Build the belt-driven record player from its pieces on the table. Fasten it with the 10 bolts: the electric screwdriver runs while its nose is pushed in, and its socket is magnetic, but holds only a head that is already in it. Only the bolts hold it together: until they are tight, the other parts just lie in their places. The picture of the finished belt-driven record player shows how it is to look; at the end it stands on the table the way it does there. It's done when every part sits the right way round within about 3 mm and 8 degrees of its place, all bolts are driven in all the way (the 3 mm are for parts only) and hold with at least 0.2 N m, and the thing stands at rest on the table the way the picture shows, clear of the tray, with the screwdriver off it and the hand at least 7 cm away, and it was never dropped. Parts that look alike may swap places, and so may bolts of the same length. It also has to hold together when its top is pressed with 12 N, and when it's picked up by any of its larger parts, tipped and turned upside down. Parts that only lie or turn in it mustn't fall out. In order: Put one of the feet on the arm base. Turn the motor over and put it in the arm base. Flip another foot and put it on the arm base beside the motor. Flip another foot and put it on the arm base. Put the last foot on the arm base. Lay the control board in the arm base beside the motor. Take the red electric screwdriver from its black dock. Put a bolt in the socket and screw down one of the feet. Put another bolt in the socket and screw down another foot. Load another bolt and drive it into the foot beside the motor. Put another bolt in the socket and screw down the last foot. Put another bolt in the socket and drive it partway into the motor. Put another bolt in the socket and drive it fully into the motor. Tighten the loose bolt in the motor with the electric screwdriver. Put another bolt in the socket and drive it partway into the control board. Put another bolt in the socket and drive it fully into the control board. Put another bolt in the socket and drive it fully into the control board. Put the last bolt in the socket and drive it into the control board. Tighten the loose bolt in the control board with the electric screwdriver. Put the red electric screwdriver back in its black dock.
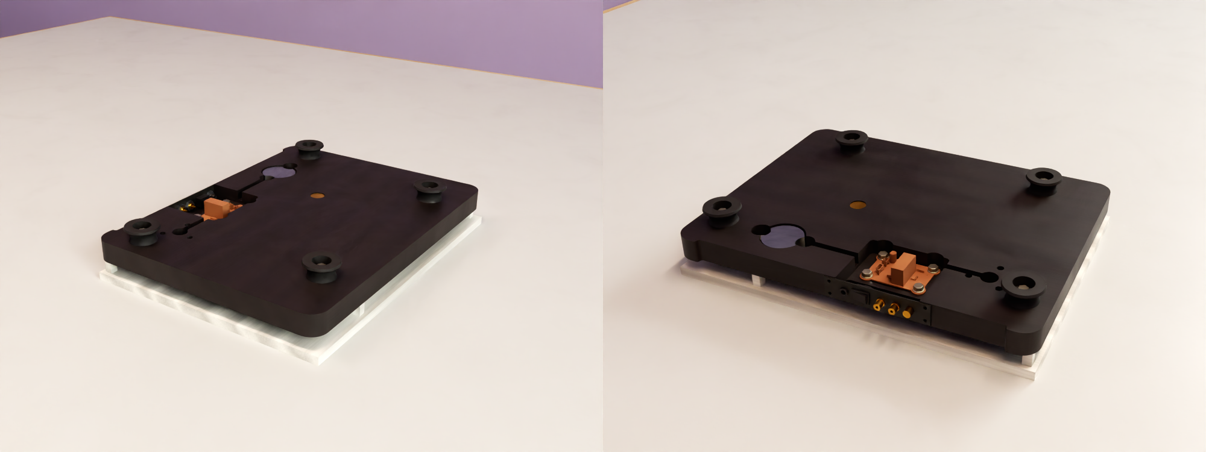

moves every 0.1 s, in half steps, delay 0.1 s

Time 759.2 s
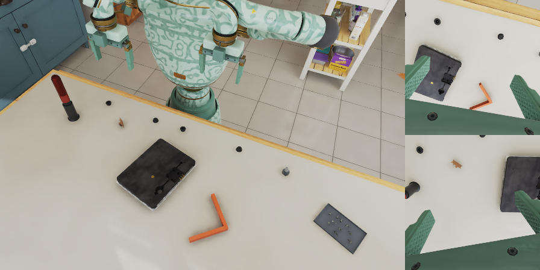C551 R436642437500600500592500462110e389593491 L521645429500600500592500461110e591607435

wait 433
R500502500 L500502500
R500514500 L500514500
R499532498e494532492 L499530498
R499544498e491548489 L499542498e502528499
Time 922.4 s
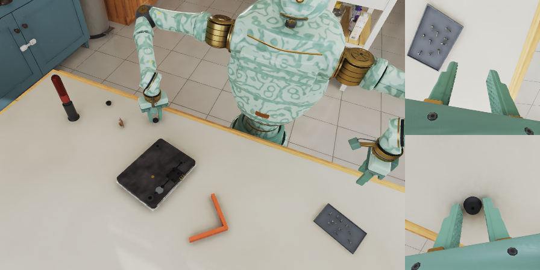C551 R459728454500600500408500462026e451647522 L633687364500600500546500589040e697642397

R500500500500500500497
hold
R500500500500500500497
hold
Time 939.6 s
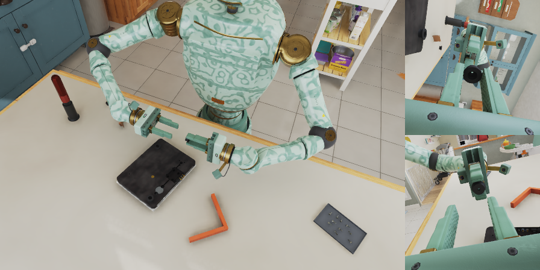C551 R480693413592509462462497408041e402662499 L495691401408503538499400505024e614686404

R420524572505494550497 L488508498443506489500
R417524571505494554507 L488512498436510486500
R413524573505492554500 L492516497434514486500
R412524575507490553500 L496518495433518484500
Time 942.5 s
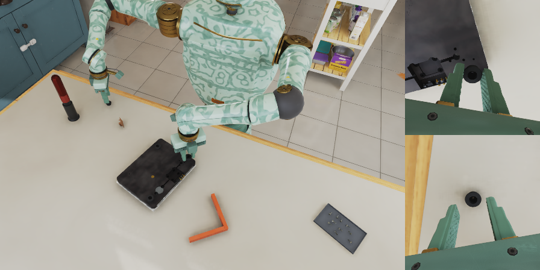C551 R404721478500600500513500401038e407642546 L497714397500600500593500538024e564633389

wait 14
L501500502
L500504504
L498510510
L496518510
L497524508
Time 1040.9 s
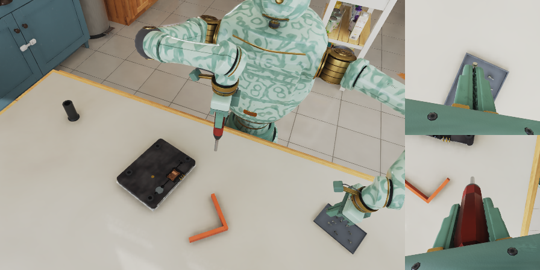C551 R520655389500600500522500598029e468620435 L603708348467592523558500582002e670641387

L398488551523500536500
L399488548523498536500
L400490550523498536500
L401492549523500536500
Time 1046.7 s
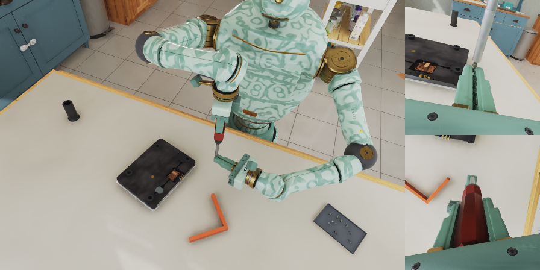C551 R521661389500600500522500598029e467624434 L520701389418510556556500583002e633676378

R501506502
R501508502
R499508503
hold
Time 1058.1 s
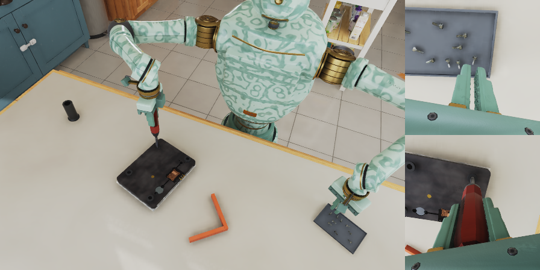C551 R466683413501600500522500598029e435639477 L624722353500600500447500585007e678641394

R502498499
hold
hold
R501498502
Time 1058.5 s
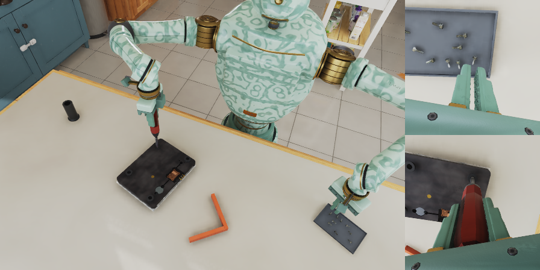C551 R466683412500600501522499598029e435639477 L624722353500600500447500585007e678641394

hold
R501498502
hold
hold
hold
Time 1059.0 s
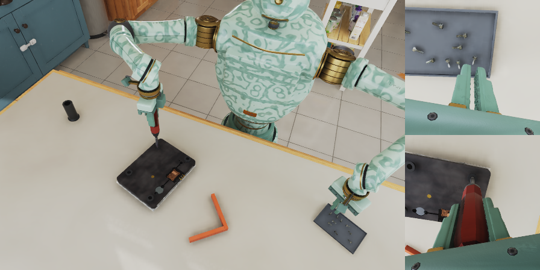C551 R466683413500600500522500598029e435639477 L624722353500600500447500585007e678641394

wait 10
R501500502
R500502500
R500504500
hold
hold
hold
hold
R501504502
R501506502 L500500500
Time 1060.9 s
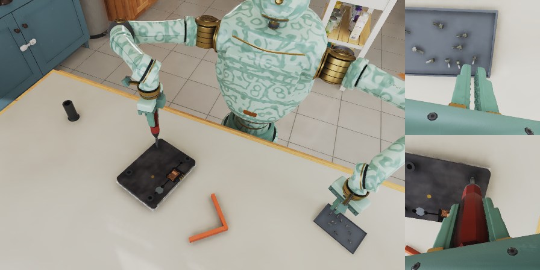C551 R466683413500600500522500598029e435639477 L624722353500600500447500585007e678641394

L500506500
R500506500 L498512501
L498520501e498514496
R500506500 L499524503
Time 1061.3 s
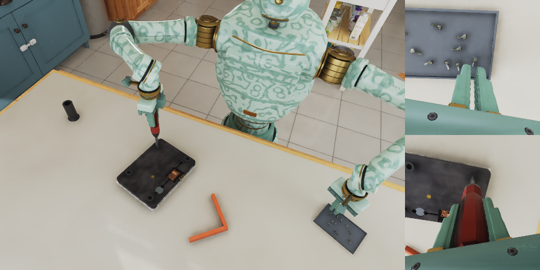C551 R466683413500600500522500598029e435639477 L624726353500600500446500584007e677643393

L501520502
L500510500
R501506502 L500506500
L498504501
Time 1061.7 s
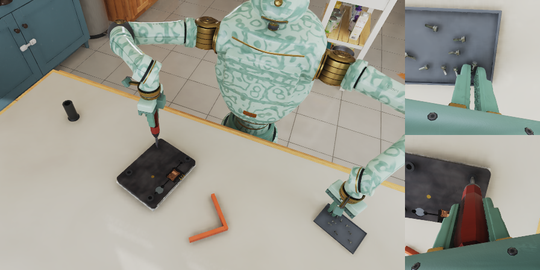C551 R466683413500600500522500598029e435640476 L624728353500600500447500585007e677644393

R500506500
R500506500
L500500500500500500497
R500508500
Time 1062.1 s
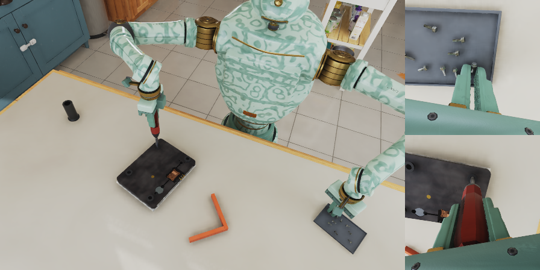C551 R466684413500600500522500598029e435640476 L624728353500600500447500585002e677644392

hold
hold
hold
hold
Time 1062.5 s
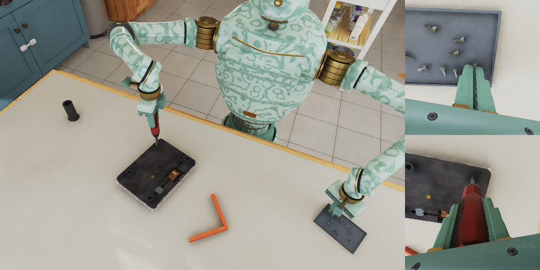C551 R466684413500600500522500598029e435640476 L624728353500600500447500585002e677644392

hold
R500508500
hold
hold
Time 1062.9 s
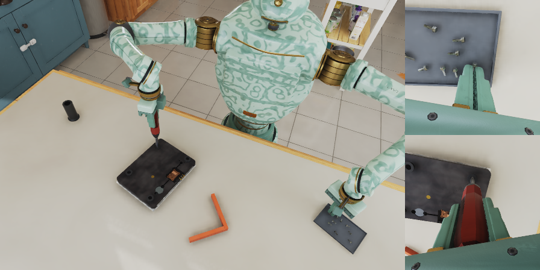C551 R466684413500600500522500598029e435640476 L624728353500600500447500585002e677644392

hold
hold
hold
R500508500
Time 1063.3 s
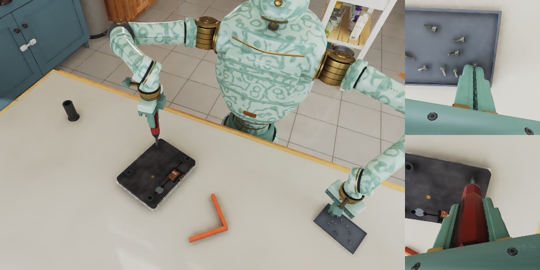C551 R466684413500600500522500598029e435640476 L624728353500600500447500585002e677644392

hold
hold
hold
hold
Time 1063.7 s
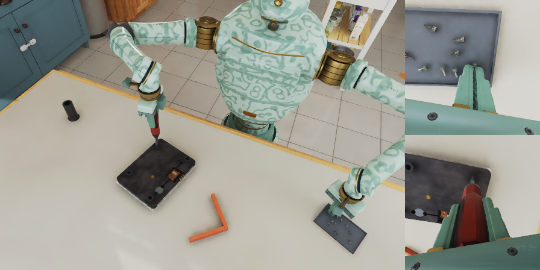C551 R466684413500600500522500598029e435640476 L624728353500600500447500585002e677644392

L500498500
L499484503
L495466504e510502509
R501508502 L482448508501504502500
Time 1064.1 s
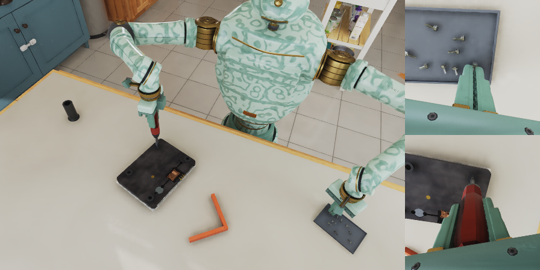C551 R466684413500600500522500598029e434640476 L623725353500600500446500584002e678644393

L462438513504508505500
R498506501 L436446524506516510500
L416468537508522514500
L405484542509524516500
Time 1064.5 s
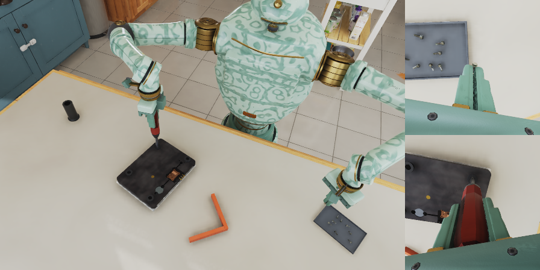C551 R466684413500600500522500598029e434641477 L608714359492600504458493591002e675642391

R500508500 L401492543509524518500
L399496544510526520500
L399496544508526520500
L397496543507526521500
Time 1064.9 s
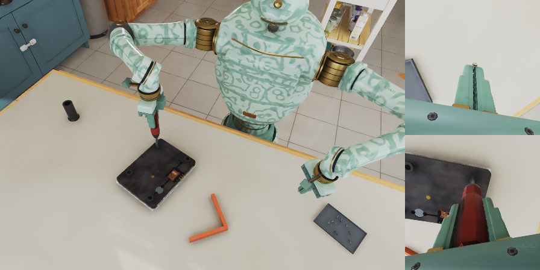C551 R466685413500600500522500598029e434641476 L587713369480597513478482596002e666642383

L394498542505524522500e442504465
L395498539505524522500
R500508500 L396496541505524522500
L396496541503524523500
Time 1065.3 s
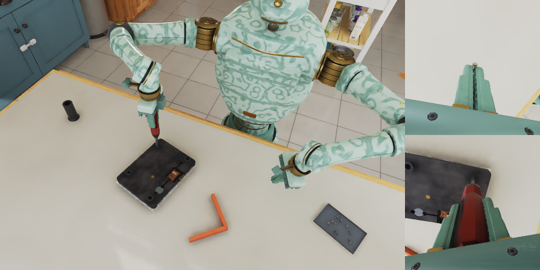C551 R466685413500600500522500598030e434641477 L567712377471593520497478597002e652644376

L396496541504524524500
L398496540502522525500
L399498539502522525500
L397498538500522526500
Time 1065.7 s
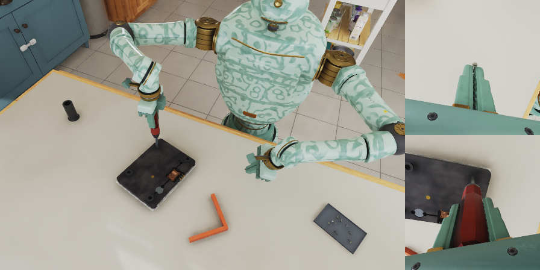C551 R466685413500600500522500598030e434641476 L545711385460587528518477596002e638649371

L397500538499522524500
L398500540499522524500
L398500540498520527500e425530501
L397500538496518528500
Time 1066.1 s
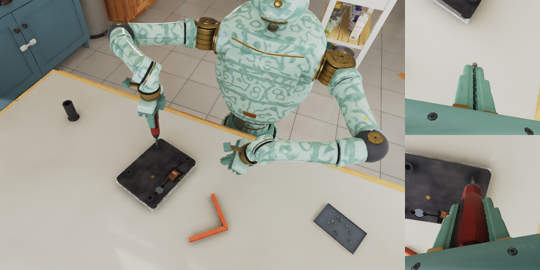C551 R466685413500600500522500598030e434640476 L520711395449578536539484591002e621656370

L397500538496518528500
L397500538496518528500
L398500536496518528500
L401508537497514525500
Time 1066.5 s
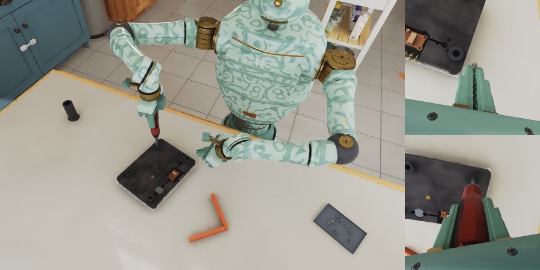C551 R466685413500600500522500598030e434640476 L501711402441570541552493585002e605663374

L407516536498510520500
L425528529496506512500
L448540521497502508500
L474538511
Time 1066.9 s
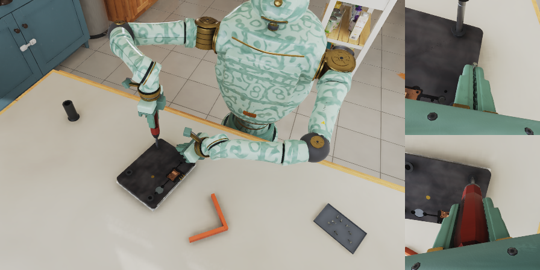C551 R466685413500600500522500598030e434640477 L485717409437564544557500582002e591671380

L491526504
L497514499
hold
hold
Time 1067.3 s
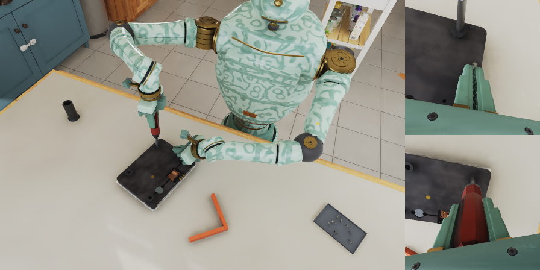C551 R466685413500600500522500598030e434640477 L484720410436564544557501582002e590673382

hold
hold
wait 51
R500504500
R500498500
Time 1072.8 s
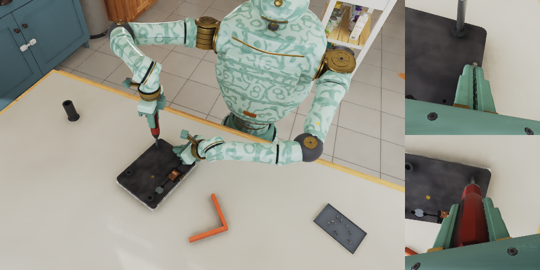C551 R466684413500600500522500598030e434640477 L484720410436563544557501582002e590673382

R500492500
R500486500
R500474500 L500506500
R508456499 L502500499
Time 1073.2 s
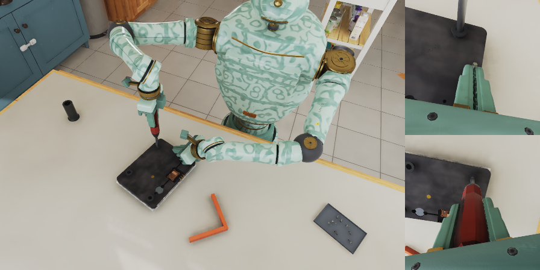C551 R466682413500600500522500598030e435639476 L484720410436563544557501582002e590673382

R522442491 L503480501502500504500
R543436482 L509456496506500508500
R565440475 L529438486512500519500
R580448469 L548434476520500527500
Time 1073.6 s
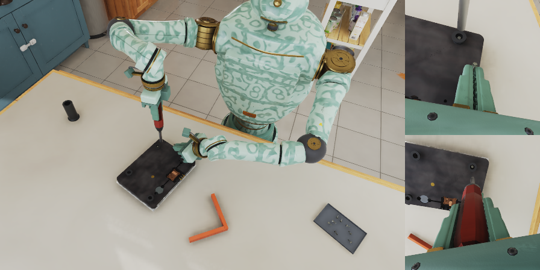C551 R475669409500600500522500598030e438632468 L486711408432557546557501582002e596673379

R587452464 L569448463521500530500
R586456462 L580466454522500532500
R587458464 L587478449523500534500
R589462463 L587486449523502534500
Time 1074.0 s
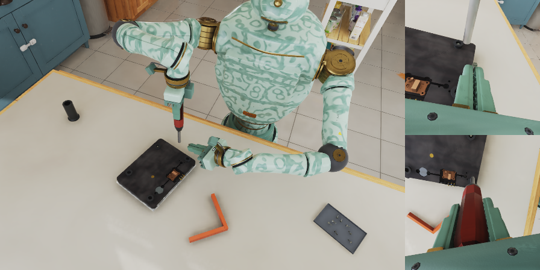C551 R493660401500600501522499598030e448626453 L502703399421532553556501583002e617684379

R591470463 L586492451521502530500
R591478463 L577496457516500524500
R588488461 L557498470511500515500
R577496466 L534498482
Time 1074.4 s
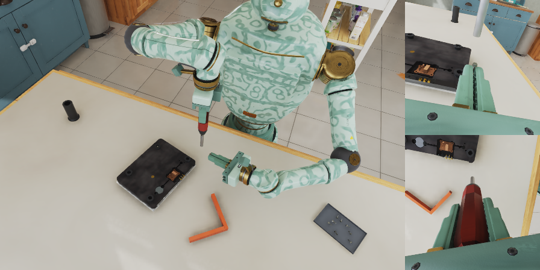C551 R515655391500600501522499598030e462621439 L519702389418511556556501583002e631692385

R551500477 L514498492503502503500
R528500489 L506498500
R511500495
L501500502
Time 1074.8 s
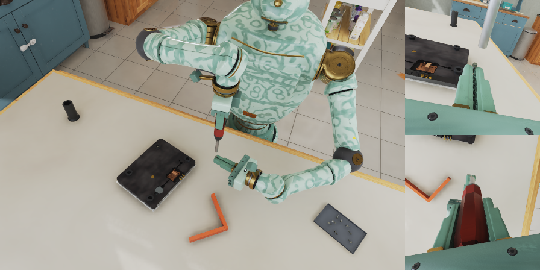C551 R521656389500600500522500598030e468621434 L520701388418510556557501582002e632692385

hold
R501498502
R501498502
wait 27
R500502500
